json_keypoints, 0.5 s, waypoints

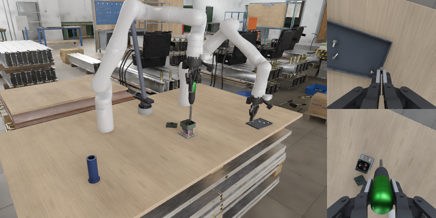R 486 -60 319, 0 -1 -100, 34 -94 1, 33. L 577 398 54, -2 -9 -100, 21 -97 8, 2. Camera 1218 -855 645, -71 59 -38, 64 77 1
{"right": {"points": [486.3, -58.9, 439.4, 477.4, -35.2, 319.2, 495.5, -84.6, 319.6]}, "left": {"points": [579.8, 408.8, 173.7, 579.3, 387.4, 55.2, 574.7, 408.7, 53.3]}}

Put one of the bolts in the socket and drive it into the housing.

{"right": {"points": [486.1, -58.9, 440.3, 479.0, -39.8, 320.1, 493.7, -80.0, 320.5]}, "left": {"points": [569.7, 351.6, 178.6, 557.4, 296.9, 72.0, 563.4, 314.3, 64.2]}}
